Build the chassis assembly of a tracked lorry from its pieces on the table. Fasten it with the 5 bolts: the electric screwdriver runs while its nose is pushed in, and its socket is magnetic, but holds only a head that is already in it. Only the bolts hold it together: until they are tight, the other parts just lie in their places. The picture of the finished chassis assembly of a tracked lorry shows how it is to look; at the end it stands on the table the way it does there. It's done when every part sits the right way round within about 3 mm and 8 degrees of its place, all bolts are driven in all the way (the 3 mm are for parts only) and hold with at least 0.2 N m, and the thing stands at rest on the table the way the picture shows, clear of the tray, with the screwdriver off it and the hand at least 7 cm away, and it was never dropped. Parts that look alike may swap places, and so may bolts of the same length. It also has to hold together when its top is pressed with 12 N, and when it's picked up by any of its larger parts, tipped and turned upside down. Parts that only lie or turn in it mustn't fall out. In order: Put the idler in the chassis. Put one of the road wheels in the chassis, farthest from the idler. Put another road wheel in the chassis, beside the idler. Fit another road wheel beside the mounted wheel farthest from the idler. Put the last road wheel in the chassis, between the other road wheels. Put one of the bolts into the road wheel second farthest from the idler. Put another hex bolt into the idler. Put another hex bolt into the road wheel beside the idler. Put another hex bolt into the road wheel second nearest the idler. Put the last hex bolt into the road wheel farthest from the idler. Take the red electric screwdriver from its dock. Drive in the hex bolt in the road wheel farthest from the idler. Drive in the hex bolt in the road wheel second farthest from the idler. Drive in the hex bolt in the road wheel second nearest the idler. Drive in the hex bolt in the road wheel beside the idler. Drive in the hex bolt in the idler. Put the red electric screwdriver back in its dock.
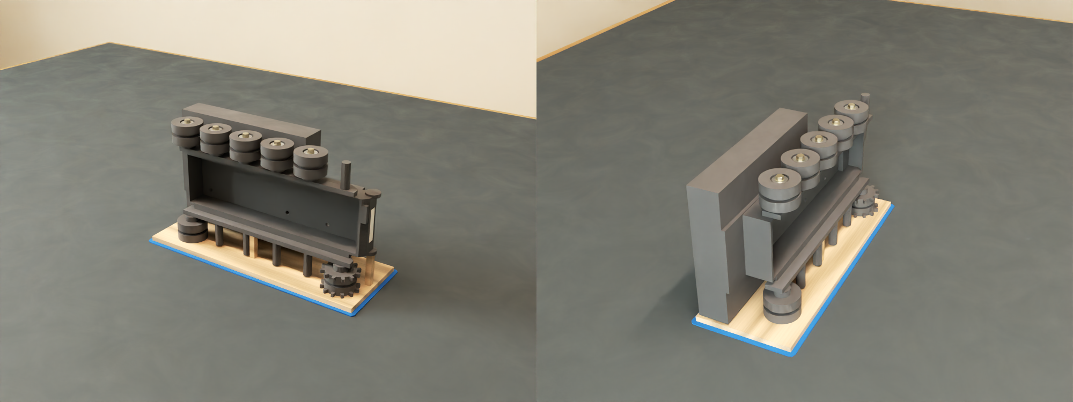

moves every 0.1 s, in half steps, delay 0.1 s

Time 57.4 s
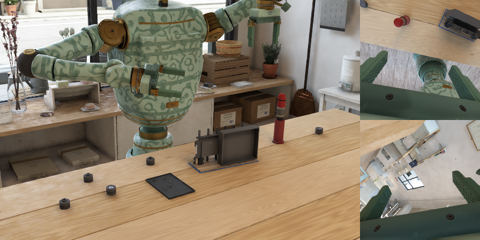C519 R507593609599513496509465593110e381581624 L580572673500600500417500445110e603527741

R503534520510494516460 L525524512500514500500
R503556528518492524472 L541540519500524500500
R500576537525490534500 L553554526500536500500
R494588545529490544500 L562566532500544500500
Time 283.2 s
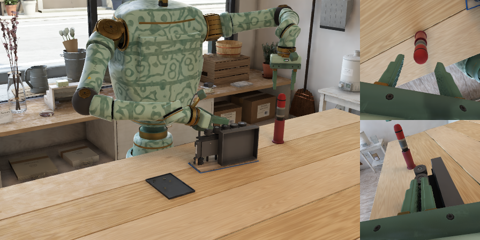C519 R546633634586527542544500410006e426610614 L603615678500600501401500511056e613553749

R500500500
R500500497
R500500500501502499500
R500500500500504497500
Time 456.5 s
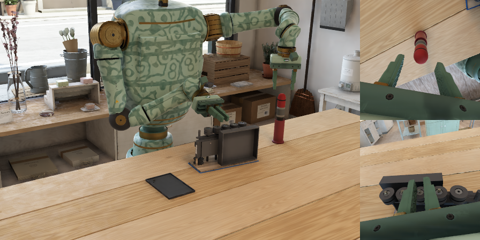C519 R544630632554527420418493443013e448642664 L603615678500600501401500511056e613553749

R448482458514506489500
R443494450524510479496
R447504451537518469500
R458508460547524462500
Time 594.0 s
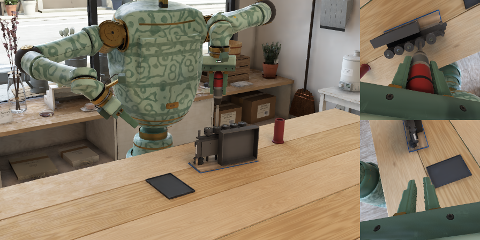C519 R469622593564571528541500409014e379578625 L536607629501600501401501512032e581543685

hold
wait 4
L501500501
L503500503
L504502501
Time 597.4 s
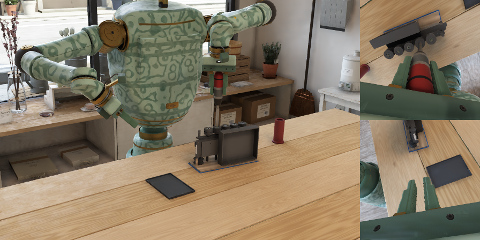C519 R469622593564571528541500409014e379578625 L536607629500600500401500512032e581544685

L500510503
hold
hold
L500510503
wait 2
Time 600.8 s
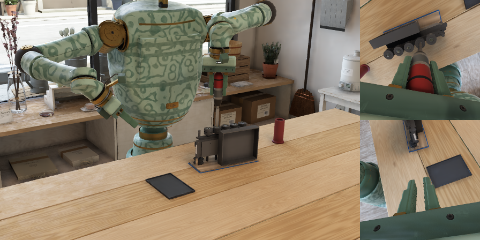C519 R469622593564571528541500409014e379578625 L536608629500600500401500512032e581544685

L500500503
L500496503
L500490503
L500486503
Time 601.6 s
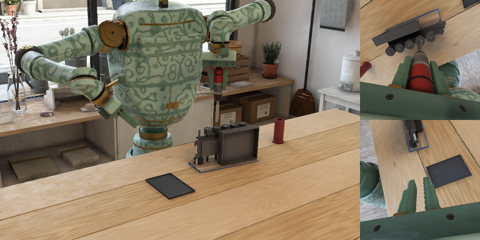C519 R469622593564571528541500409014e379578625 L536602629501600501401500512032e580541686

L500474500
L501482501
L501488501
hold
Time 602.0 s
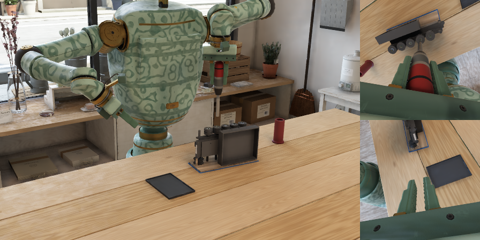C519 R469622593564571528541500409014e379578625 L537598629501600501401500512032e580538687

hold
hold
hold
hold
L499498501
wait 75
L499502501
L500510500
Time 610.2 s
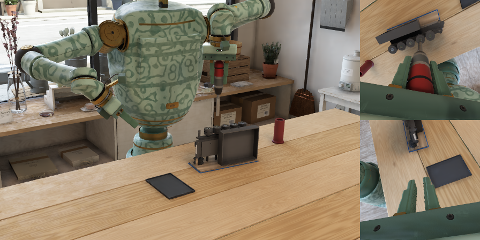C519 R469622593564571528541500409014e379578625 L537597629501600501401500512032e579538687

L500518500
L499524501
L499526504
L499518501
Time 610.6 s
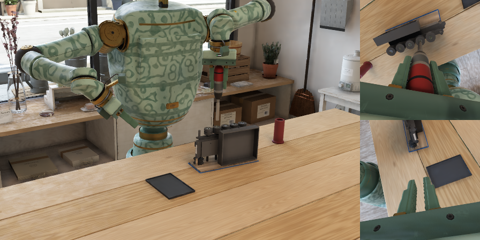C519 R469623593564571528541500409014e379578625 L536602629501600501401501512032e580540686

L500510500
L499504501
hold
hold
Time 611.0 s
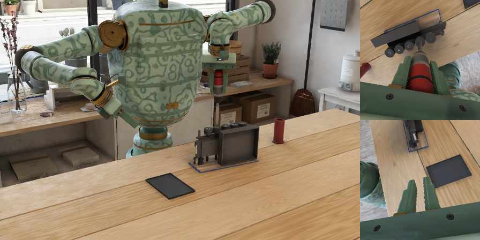C519 R469622593564571528541500409014e379578625 L536605629501600501401500512032e580542685

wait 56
L500498500500498500500
L500502500
L500506500
L500508500
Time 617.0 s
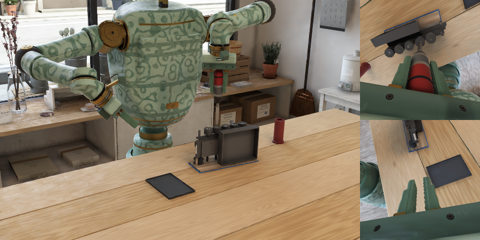C519 R469622593564571528541500409014e379578625 L536605629501600501401500511032e580542685

L500506500
L499506501
hold
L500502503
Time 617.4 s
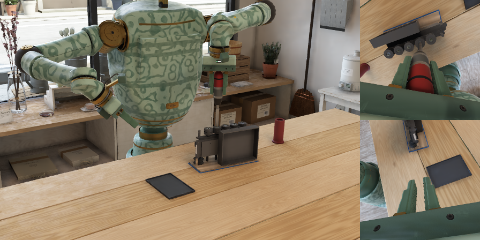C519 R469622593564571528541500409014e379578625 L536607629501600501401501511032e580543685

hold
L503502503
hold
L501502504
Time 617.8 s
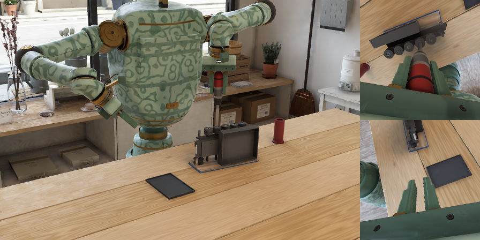C519 R469622593564571528541500409014e379578625 L536607629500600501401500511032e581543685

hold
hold
L499500504
hold
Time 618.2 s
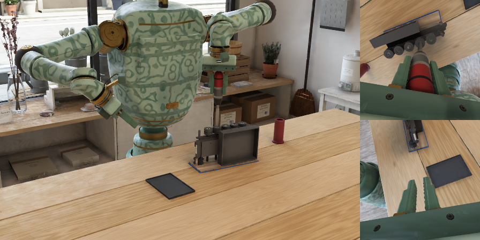C519 R469622593564571528541500409014e379578625 L536607629500600500401500511032e581543685

L499502501
L501502501
hold
hold
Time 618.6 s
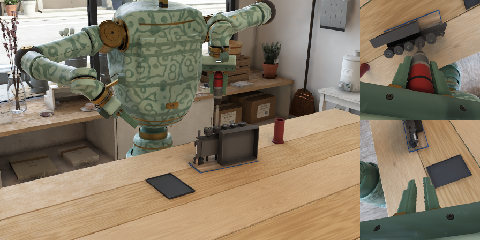C519 R469622593564571528541500409014e379578625 L536607629501600501401501511032e581543685

hold
hold
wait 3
L503500503
hold
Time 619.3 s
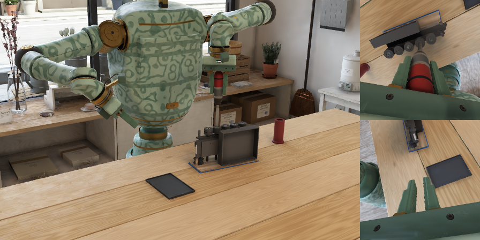C519 R469622593564571528541500409014e379578625 L536607629500600501401500511032e581543685

hold
L501500504
L500500506
L499502504
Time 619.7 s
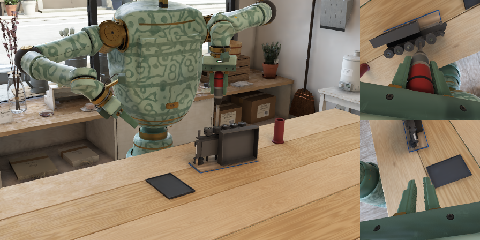C519 R469622593564571528541500409014e379578625 L537606629500600500401500511032e581543686

L497502503
L499500501
L497500500
L499500499
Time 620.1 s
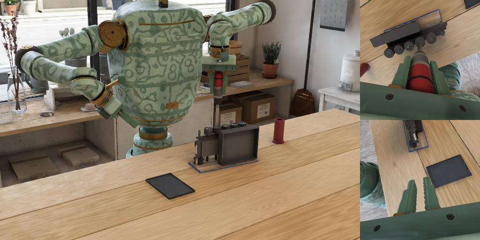C519 R469622593564571528541500409014e379578625 L536606629501600501401501511032e581543685

L499500499500500500500
L500500500
L501500499
L501498501
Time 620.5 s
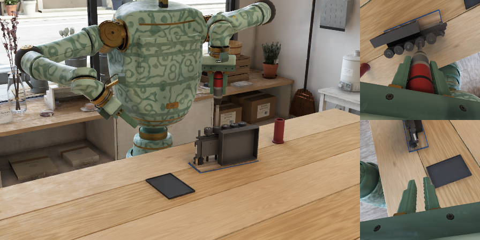C519 R469622593564571528541500409014e379578625 L536606629501600501401501511032e580543685

L501500504
hold
hold
hold
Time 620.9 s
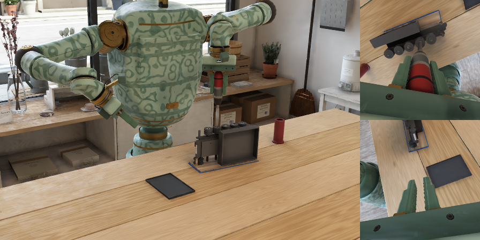C519 R469622593564571528541500409014e379578625 L536606629501600500401501511032e581543685

hold
hold
hold
hold
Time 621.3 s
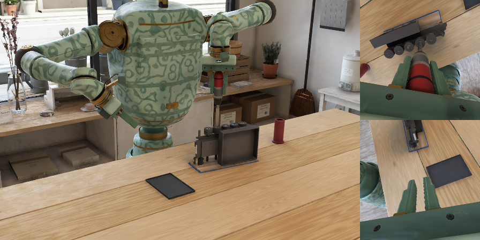C519 R469622593564571528541500409014e379578625 L536606629501600500401501511032e581543685

hold
L500504503
L500508503
L500510503
L501510501
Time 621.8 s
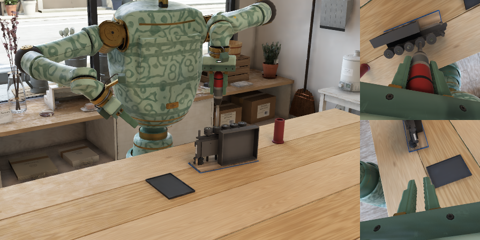C519 R469622593564571528541500409014e379578625 L536607629501600500401501511032e581543685

L501510501
hold
L500508503
L500508503
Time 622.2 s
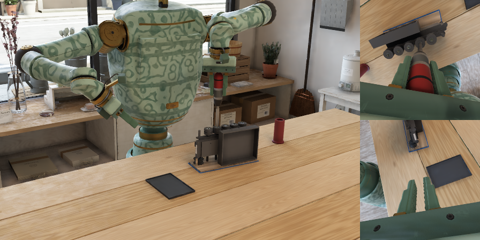C519 R469622593564571528541500409014e379578625 L536608629501600500401500511032e581544685

L501508501
hold
L500508500
hold
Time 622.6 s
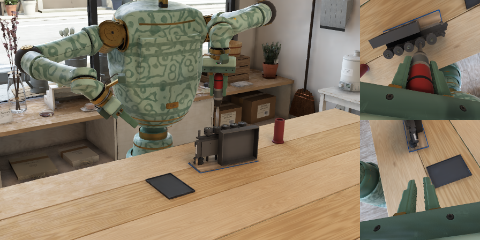C519 R469622593564571528541500409014e379578625 L536608629501600500401501511032e581544685

L501508501
L501508501
L501510501
hold
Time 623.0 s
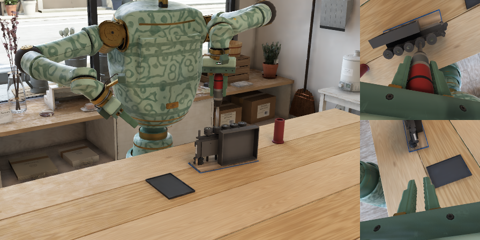C519 R469622593564571528541500409014e379578625 L536608629501600500401501511032e581544685

hold
hold
hold
hold
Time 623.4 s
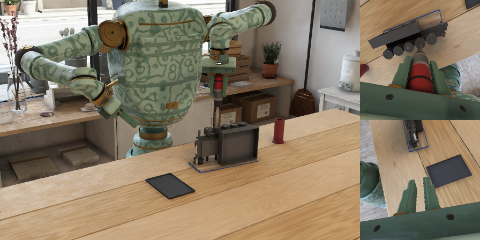C519 R469622593564571528541500409014e379578625 L536608629501600500401501511032e581544685

hold
L501510501
hold
hold
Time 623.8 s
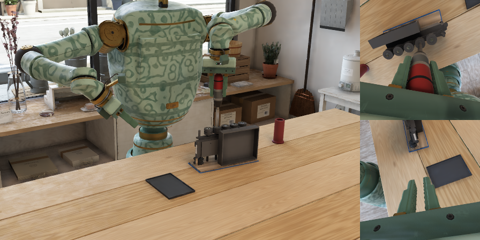C519 R469622593564571528541500409014e379578625 L536609629501600500401501511032e581544685

hold
hold
hold
hold
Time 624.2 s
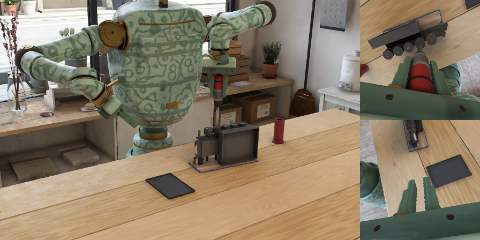C519 R469622593564571528541500409014e379578625 L536609629501600500401501511032e581545685

hold
L500510500
hold
hold
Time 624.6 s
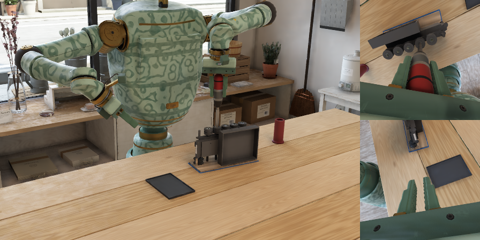C519 R469622593564571528541500409014e379578625 L536609629501600501401501511032e581545685

hold
hold
hold
hold
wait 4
